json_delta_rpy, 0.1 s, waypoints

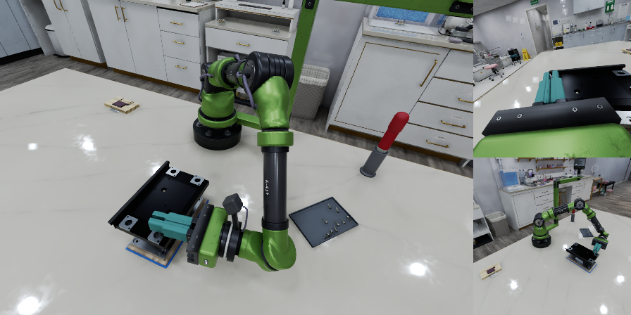R 433 90 119, 18 -98 4, -98 -18 1, 5. Camera 607 294 500, -70 -25 -67, -38 92 6

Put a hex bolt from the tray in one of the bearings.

{"arm": {"position": {"x": 0.0, "y": 0.0, "z": -2.0}, "rotation": {"roll": 0.2, "pitch": -0.2, "yaw": -0.1}, "grip": 0.00}}
